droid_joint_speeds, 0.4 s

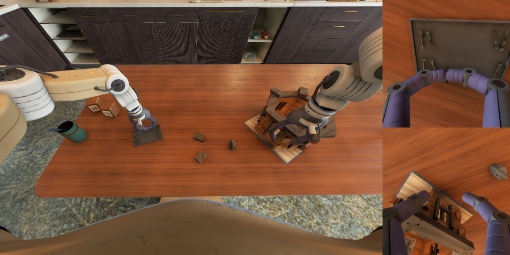R joints 124 52 -124 123 -73 12 90, 330 -340 172, 0 0 -100, 38 92 0, 48, tips 0 -33 146, 0 32 147. L joints 86 23 -107 70 -64 4 71, 470 219 28, 4 -11 -99, -37 92 -11, 0, tips 0 7 129, 0 -6 130. Torso joints 482. Base. Head 0 55. Camera 96 -1 580, 57 0 -82, 0 -100 0

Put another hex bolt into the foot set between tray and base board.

[0.00, 0.00, 0.00, 0.00, 0.00, 0.00, 0.00, 0.62, 0.000, 0.000, 0.000, 0.000, 0.000, 0.000, 0.03, 0.07, 0.12, 0.16, -0.04, -0.05, 0.22, 1.00, 0.000, 0.000, 0.000, 0.000, 0.000, 0.000, 0.000, 0.000, 0.000, 0.000, 0.00, 0.00]
